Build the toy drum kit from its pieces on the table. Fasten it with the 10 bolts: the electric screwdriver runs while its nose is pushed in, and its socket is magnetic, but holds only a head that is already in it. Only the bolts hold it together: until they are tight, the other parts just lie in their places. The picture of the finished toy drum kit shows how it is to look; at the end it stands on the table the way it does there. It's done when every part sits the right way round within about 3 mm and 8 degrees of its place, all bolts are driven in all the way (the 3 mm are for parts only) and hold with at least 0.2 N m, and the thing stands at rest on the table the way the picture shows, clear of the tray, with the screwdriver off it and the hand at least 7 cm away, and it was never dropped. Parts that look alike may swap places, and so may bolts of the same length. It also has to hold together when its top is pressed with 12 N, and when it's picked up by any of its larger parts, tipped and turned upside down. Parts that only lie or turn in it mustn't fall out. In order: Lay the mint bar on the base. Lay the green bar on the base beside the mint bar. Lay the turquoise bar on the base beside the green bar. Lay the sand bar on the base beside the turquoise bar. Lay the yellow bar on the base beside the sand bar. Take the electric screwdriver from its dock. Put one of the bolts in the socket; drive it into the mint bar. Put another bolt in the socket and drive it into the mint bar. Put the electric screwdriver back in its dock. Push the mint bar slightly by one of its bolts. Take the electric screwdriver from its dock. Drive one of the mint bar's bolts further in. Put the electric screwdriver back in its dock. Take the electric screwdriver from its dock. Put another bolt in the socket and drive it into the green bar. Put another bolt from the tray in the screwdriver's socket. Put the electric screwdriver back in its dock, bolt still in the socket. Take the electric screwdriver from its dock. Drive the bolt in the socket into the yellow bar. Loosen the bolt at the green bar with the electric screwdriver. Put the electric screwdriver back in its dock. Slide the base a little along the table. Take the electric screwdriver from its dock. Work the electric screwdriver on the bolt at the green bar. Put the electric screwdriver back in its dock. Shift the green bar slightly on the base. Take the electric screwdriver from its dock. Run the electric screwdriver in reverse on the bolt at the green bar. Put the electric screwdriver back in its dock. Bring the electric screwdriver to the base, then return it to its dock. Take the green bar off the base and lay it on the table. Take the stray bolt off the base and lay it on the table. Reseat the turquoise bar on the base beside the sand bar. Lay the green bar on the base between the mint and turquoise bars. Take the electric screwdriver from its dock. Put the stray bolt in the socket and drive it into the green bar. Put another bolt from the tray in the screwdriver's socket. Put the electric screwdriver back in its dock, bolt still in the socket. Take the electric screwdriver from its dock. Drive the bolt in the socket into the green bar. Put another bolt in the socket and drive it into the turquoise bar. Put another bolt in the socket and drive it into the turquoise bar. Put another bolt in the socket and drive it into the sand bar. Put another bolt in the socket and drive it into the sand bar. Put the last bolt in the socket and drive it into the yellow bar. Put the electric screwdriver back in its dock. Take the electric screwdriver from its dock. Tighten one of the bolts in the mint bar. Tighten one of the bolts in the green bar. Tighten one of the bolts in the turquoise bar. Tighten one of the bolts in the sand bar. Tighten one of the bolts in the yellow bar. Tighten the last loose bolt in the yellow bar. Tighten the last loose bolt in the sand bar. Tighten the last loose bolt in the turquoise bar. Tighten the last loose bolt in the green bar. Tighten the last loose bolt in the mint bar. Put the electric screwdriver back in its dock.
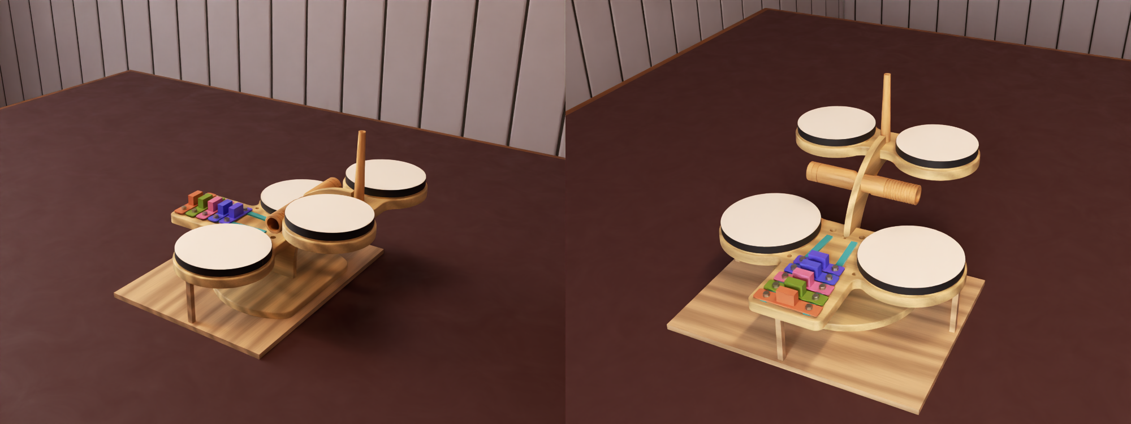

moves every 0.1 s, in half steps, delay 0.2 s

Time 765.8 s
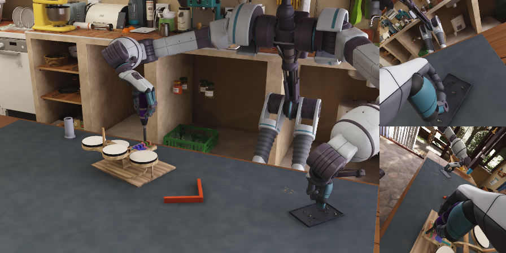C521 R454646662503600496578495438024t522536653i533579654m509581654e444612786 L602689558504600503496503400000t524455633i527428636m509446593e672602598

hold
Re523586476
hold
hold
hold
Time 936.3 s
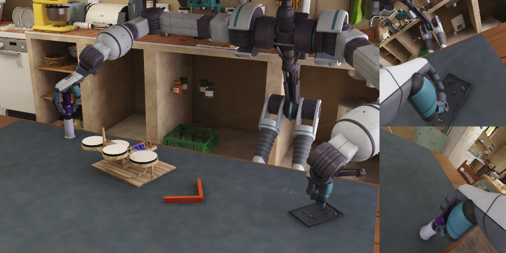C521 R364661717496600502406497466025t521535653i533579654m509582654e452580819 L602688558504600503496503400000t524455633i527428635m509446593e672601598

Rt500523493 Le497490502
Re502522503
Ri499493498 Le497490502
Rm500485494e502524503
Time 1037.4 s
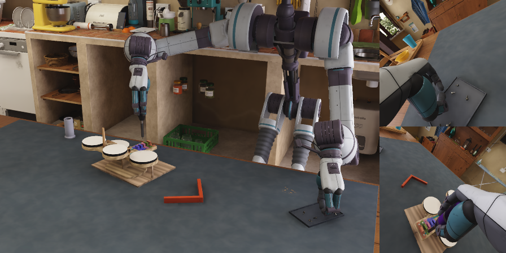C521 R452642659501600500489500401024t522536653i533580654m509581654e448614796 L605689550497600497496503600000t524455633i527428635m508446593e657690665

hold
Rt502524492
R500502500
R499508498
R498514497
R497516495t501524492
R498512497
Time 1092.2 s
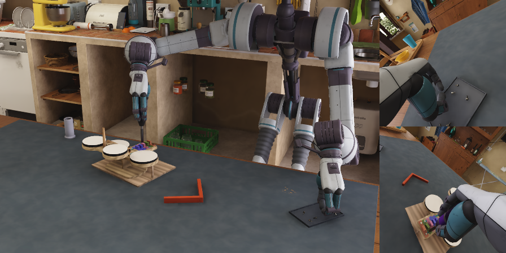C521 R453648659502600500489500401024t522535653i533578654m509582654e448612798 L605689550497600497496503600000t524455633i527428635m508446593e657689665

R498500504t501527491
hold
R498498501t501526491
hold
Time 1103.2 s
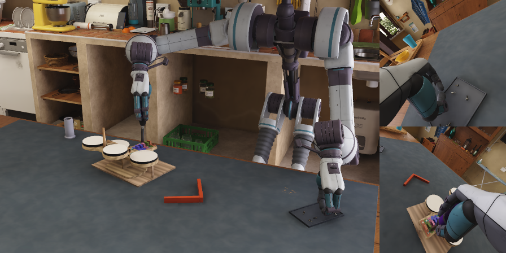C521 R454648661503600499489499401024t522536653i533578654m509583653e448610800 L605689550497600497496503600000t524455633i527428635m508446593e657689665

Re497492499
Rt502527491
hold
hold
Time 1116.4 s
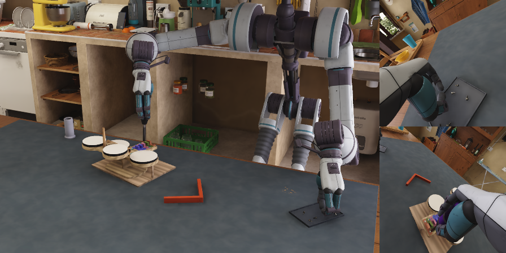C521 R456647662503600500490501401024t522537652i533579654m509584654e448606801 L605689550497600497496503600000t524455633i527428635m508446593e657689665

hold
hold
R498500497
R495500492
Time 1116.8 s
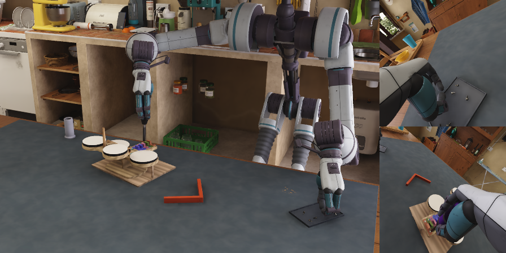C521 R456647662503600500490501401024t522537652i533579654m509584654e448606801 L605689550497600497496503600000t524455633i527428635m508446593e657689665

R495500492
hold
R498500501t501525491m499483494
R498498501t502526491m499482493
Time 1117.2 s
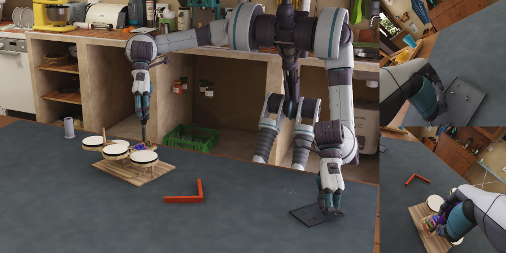C521 R455647661503600501490501401024t522537652i533579654m509584655e448609799 L605689550497600497496503600000t524455633i527428635m508446593e657689665

R499500498
R500500496
R502500496
R504500500
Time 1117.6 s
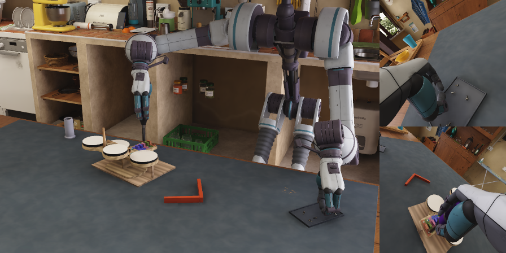C521 R454647661503600501490501401024t523537652i533579654m509584655e447609799 L605689550497600497496503600000t524455633i527428635m508446593e657689665

R506498501t501525491
R504498502
R502500503
R500500504
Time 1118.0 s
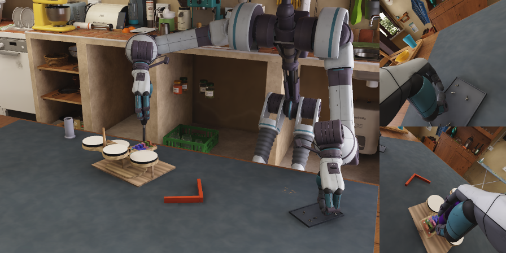C521 R455647661503600501490501401024t523537652i533579654m509584655e447609799 L605689550497600497496503600000t524455633i527428635m508446593e657689665

Rt501526491i499492498
R497498502
R496500500
hold
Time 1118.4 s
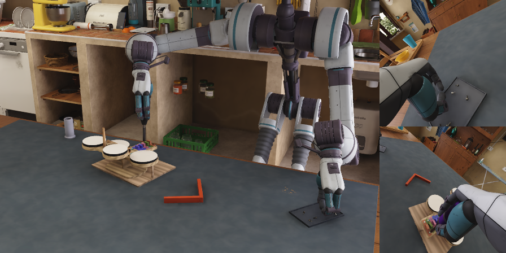C521 R455647661503600501490501401024t523537652i534579654m509584654e448608800 L605689550497600497496503600000t524455633i527428635m508446593e657689665

R499500498t501525491
R501500497
hold
Rt500525491
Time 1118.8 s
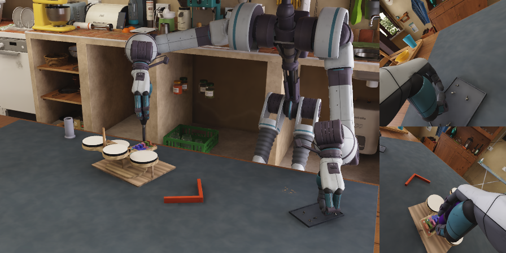C521 R455647661503600501490501401024t523537652i534579654m509584654e447609799 L605689550497600497496503600000t524455633i527428635m508446593e657689665

hold
Ri498493498
hold
hold
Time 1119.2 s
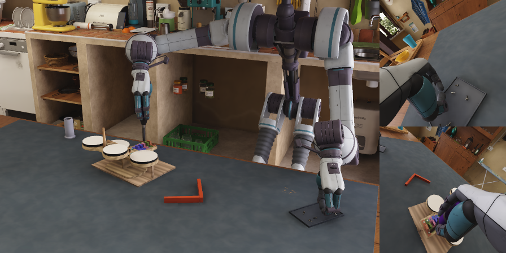C521 R455647661503600501490501401024t523537652i533579654m509584654e447609799 L605689550497600497496503600000t524455633i527428635m508446593e657689665

hold
hold
hold
hold
hold
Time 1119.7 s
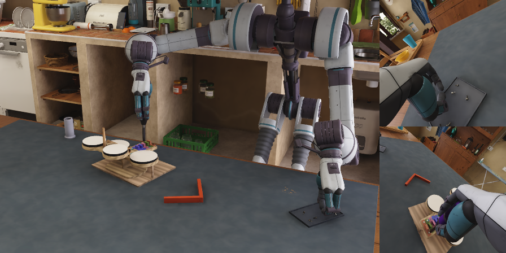C521 R455647661503600501490501401024t523537652i533579654m509584654e447609799 L605689550497600497496503600000t524455633i527428635m508446593e657689665

hold
hold
hold
hold
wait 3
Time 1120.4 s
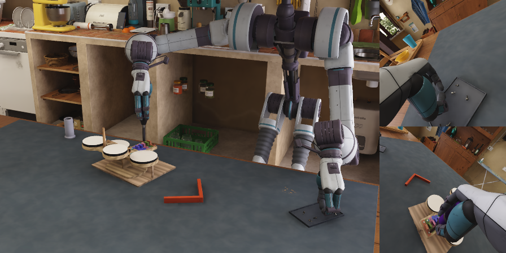C521 R455647661503600501490501401024t523537652i533579654m509584654e447609799 L605689550497600497496503600000t524455633i527428635m508446593e657689665

hold
hold
hold
Rm500482493
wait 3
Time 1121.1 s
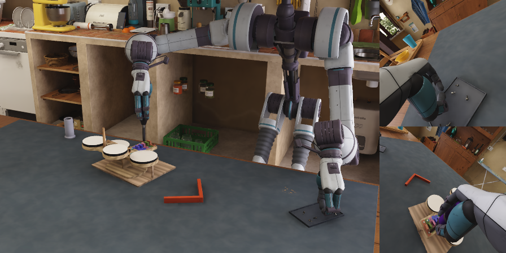C521 R455647661503600501490501401024t523537652i533579654m509584654e447609799 L605689550497600497496503600000t524455633i527428635m508446593e657689665

hold
Rt500524492
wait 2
Ri499493498
hold
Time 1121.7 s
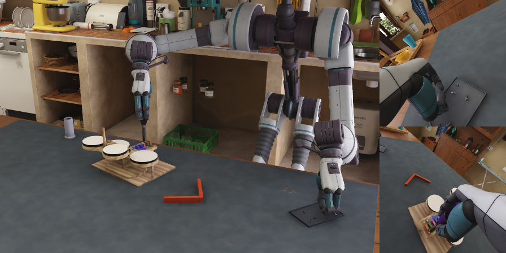C521 R455647661503600501490501401024t523537652i533579654m510584654e447609799 L605689550497600497496503600000t524455633i527428635m508446593e657689665

hold
hold
hold
hold
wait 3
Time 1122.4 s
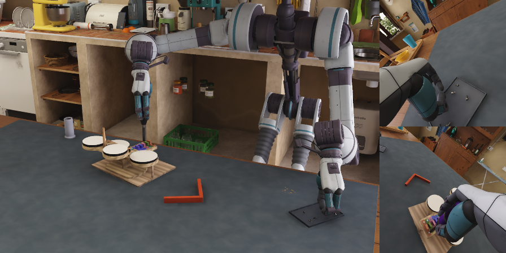C521 R455647661503600501490501401024t523537652i533579654m510584654e447609799 L605689550497600497496503600000t524455633i527428635m508446593e657689665

hold
hold
hold
hold
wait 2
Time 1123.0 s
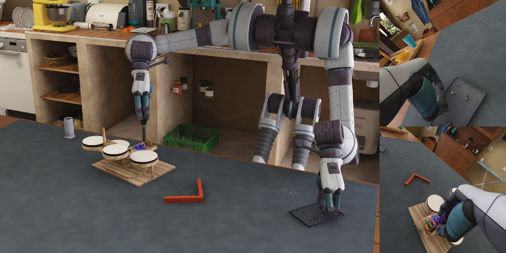C521 R455647661503600501490501401024t523537652i533579654m510584654e448609799 L605689550497600497496503600000t524455633i527428635m508446593e657689665

hold
hold
Rm499481492
hold
hold
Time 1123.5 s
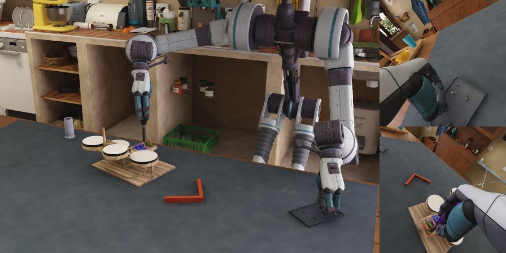C521 R455647661503600501490501401024t523537652i533579654m510584654e448609799 L605689550497600497496503600000t524455633i527428635m508446593e657689665

Rt500524492
hold
hold
R500498500
R500494500
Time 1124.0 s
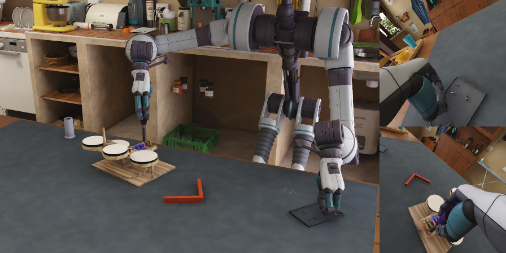C521 R455647661503600501490501401024t523537652i533579654m510584654e447609799 L605689550497600497496503600000t524455633i527428635m508446593e657689665

R498488501
R499482503
R501476502
R502470499
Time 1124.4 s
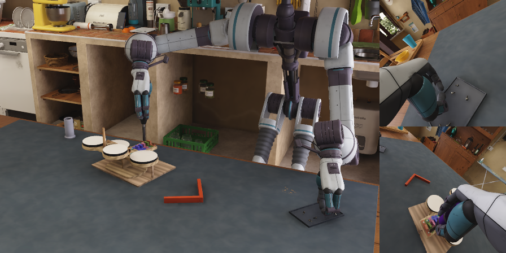C521 R455645661503600501490501401024t523537652i533579654m510584654e447608799 L605689550497600497496503600000t524455633i527428635m508446593e657689665

R501472497i499494498
R501478497
R502486499
Rm498481492
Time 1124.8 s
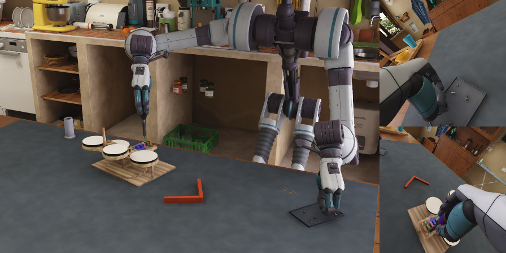C521 R455640661503600501490501401024t523537652i533579654m510584654e447607798 L605689550497600497496503600000t524455633i527428635m508446593e657689665

hold
hold
hold
Rt500525492
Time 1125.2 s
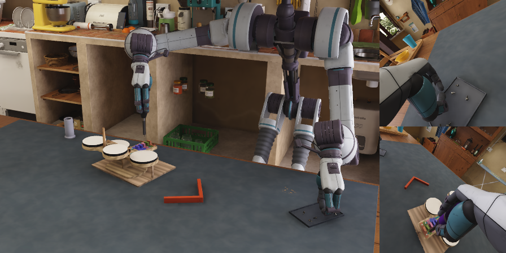C521 R455640661503600501490501401024t523537652i533579654m509584654e447607798 L605689550497600497496503600000t524455633i527428635m508446593e657689665

Ri499493498
Rm500480491
hold
Rm499481492
Rt500525492i499494499
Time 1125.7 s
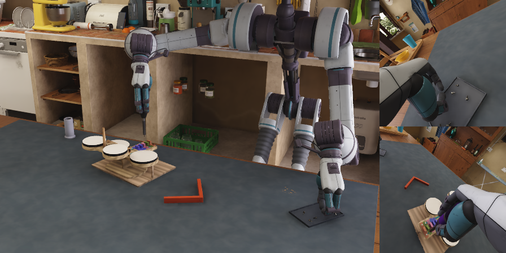C521 R455640661503600501490501401024t523537653i533578654m510584654e447607798 L605689550497600497496503600000t524455633i527428635m508446593e657689665

hold
Rt500524492
Rt500523492
Ri499495498
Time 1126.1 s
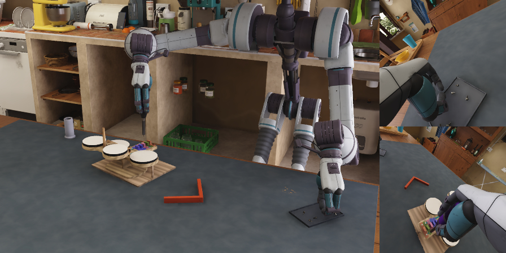C521 R455640661503600501490501401024t523537653i533578655m509584654e447607798 L605689550497600497496503600000t524455633i527428635m508446593e657689665

Rt500522493m500482492
hold
Rm499482492
Rt500523492
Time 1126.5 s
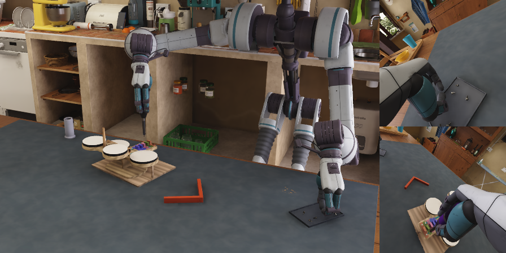C521 R455640661503600501490501401024t523537653i533578654m510584654e447607798 L605689550497600497496503600000t524455633i527428635m508446593e657689665

Rt500524492
Rm499481492
Rt500525492i499494499
hold
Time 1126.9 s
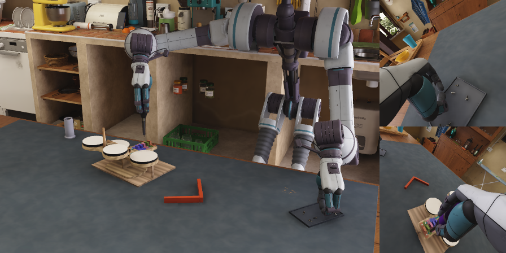C521 R455640661503600501490501401024t523537653i533578654m509584654e447607798 L605689550497600497496503600000t524455633i527428635m508446593e657689665

Ri499494498
Rt500524492
Rt500523492
hold
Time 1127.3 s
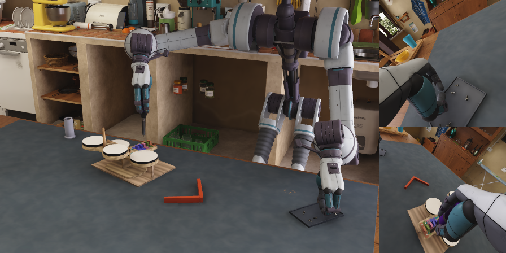C521 R455640661503600501490501401024t523537653i533578654m509583654e447607798 L605689550497600497496503600000t524455633i527428635m508446593e657689665

Rt500525492
R491496508500504500500
R482496516500508500500
R472492522500510500500
R467492523500512500500
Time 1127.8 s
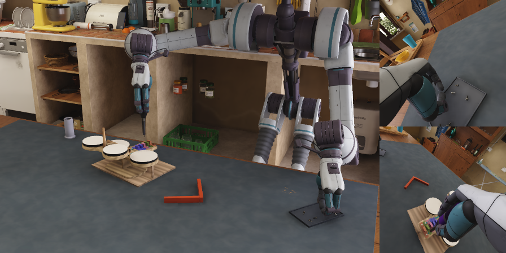C521 R454639662503600501488501401024t523537653i533578654m509584654e447604800 L605689550497600497496503600000t524455633i527428635m508446593e657689665

R466490521500512500500
R466492521500512500500t500524492e504462526
R451486528500518500500e512526523
R428482540500526500500
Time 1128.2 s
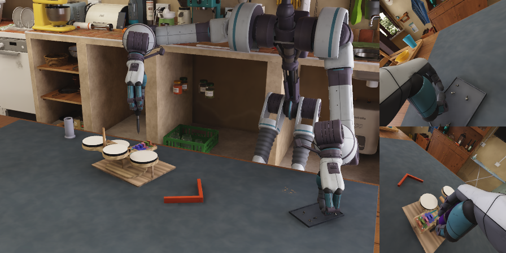C521 R447638666504600501480502402024t523537653i533578654m509584654e447594806 L605689550497600497496503600000t524455633i527428635m508446593e657690665

R413482549500530500500
R412486552501530502500
R412490552503530501500
R411490553503532501500
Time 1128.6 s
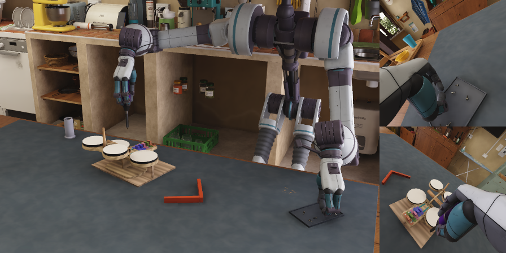C521 R432635675505600499462501407024t523537653i533578654m509583654e452609810 L605689550497600497496503600000t524455633i527428635m508446593e657690665

R407492558501532502500
R404494562501532502500
R406494561503534501500
R412492555503534501500e504500507
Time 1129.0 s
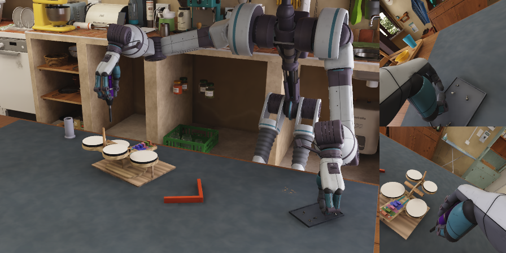C521 R413634686505600498443502418024t523537653i533578654m509583654e456617813 L605689550496600497496503600000t524455633i527428635m508446593e657690665

R414494551501532502500
R411498550502532503500
R412502548503532501500
R414500547501532502500
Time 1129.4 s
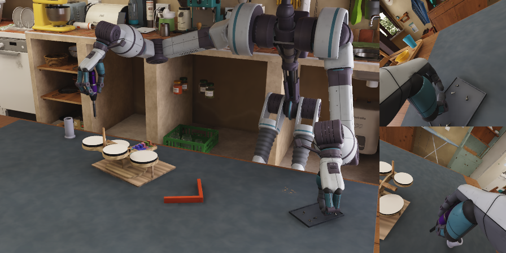C521 R394633698505600498425502434023t523537653i533578654m509583654e457618814 L605689550497600497496503600000t524455633i527428635m508446593e657690665

R415498548501530502500
R415498553501530502500
R424498547501526502500e492480498
R437502539501522502500
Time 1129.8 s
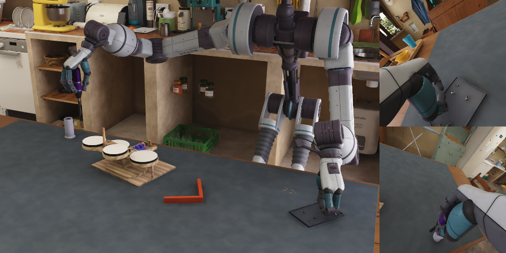C521 R376634708505600497412503452023t523537653i533578654m509583654e455616813 L605689550497600497496503600000t524455633i527428635m508446593e657690665

R456500525501516502500m500480491
R473498514501510502500
R489496505
R497498502501502502500m498481492
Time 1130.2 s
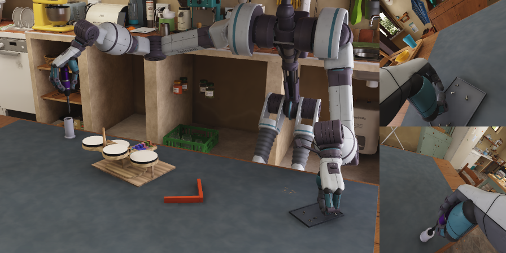C521 R364635716505600497406504466024t523537653i534578654m510583654e454613813 L605689550497600497496503600000t524455633i527428635m508446593e657690665

hold
R500498500501500502500
Rm499480491
R502496499
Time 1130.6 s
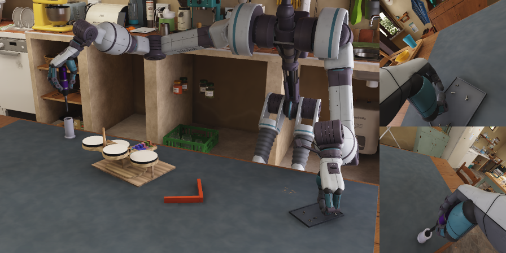C521 R363635716504600497406503467023t523537653i534578654m509583654e454613813 L605689550497600497496503600000t524455633i527428635m508446593e657690665

hold
Rt500525491
hold
hold
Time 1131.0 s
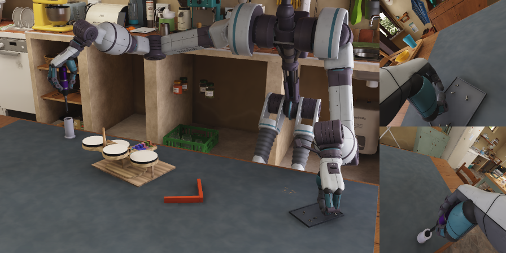C521 R363635716504600497406503466023t523537653i533578654m509583654e454613813 L605689550497600497496503600000t524455633i527428635m508446593e657690665

hold
hold
hold
hold
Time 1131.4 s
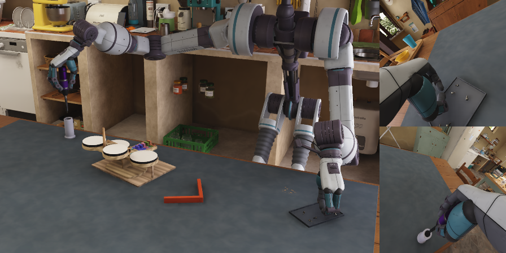C521 R363635716504600497406503466023t523537652i533578654m509583654e454613813 L605689550497600497496503600000t524455633i527428635m508446593e657690665

hold
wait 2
R501502502
R501510502
R499524503
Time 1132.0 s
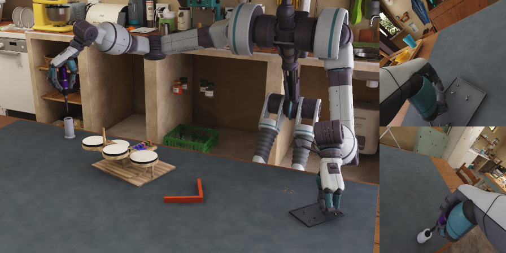C521 R363635716504600497406503466023t523537652i533578654m509583654e454613813 L605689550497600497496503600000t524455633i527428635m508446593e657690665

R498536501
R498550501
R498556501
R501560502
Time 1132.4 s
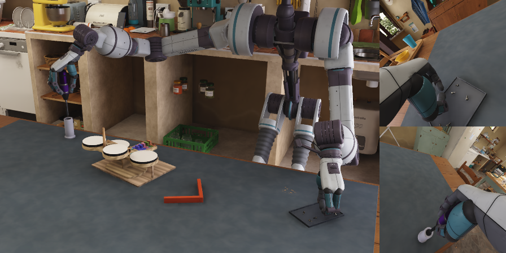C521 R363644716504600497406503466023t523537652i533578654m509583654e456616813 L605689550497600497496503600000t524455633i527428635m508446593e657690665

R503558501
R503548501e509514504
R500530500
R503514501
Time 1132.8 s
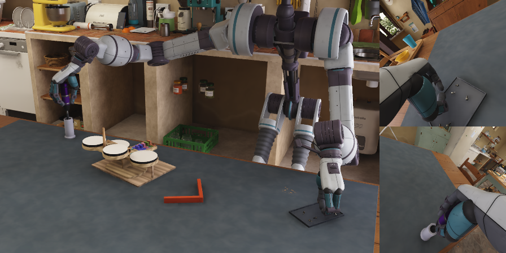C521 R363656716504600498406503466023t523537652i533578654m509583654e458621814 L605688550497600497496503600000t524455633i527428635m508446593e657690665

R503506501
hold
hold
hold
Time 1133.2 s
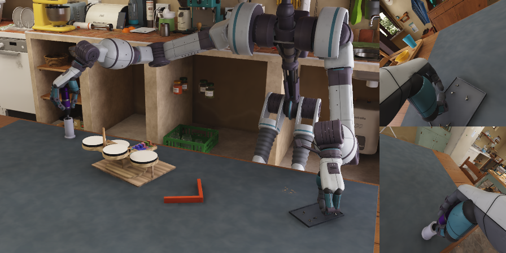C521 R363657717504600497406503466023t523537652i533578654m509583654e458622814 L605689550497600497496503600000t524455633i527428635m508446593e657689665

hold
R500496500
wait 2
R500498500
R502502499
R502506499
